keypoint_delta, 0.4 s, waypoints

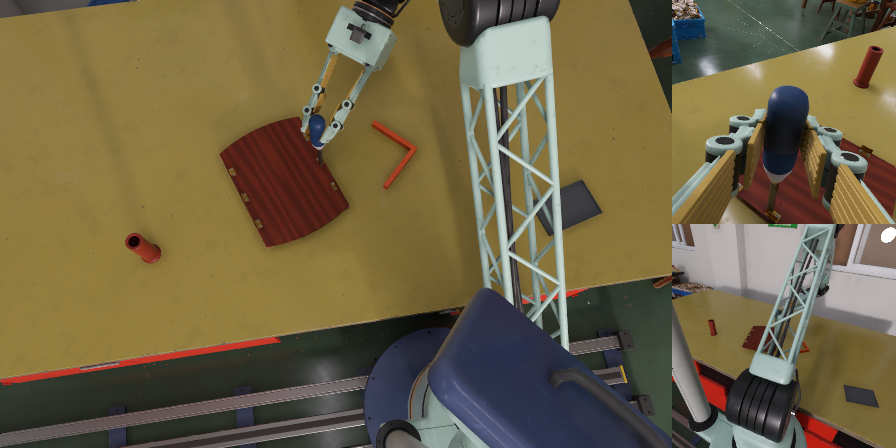R -43 1035 542, -45 50 -74, -85 1 52, 35. Base. Camera 1235, -1 95 30, 100 1 0

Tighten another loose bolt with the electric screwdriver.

R501503500491499505507500495
